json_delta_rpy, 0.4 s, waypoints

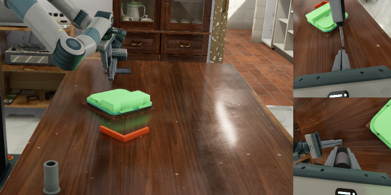R 477 -24 139, 5 50 -86, -35 -80 -49, 35. L 494 45 42, -8 -73 -68, -99 11 1, 2. Base. Camera 543 -1973 654, 6 94 -33, 100 -5 4

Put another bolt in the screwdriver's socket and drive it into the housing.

{"right": {"position": {"x": 0.0, "y": -0.1, "z": 0.9}, "grip": 0.20}, "left": {"position": {"x": 0.8, "y": -3.6, "z": -1.1}, "rotation": {"roll": -0.2, "pitch": -0.4, "yaw": -0.5}, "grip": 0.00}, "base": {"forward": 0.1, "left": 0.0, "turn_left": 0.0}}
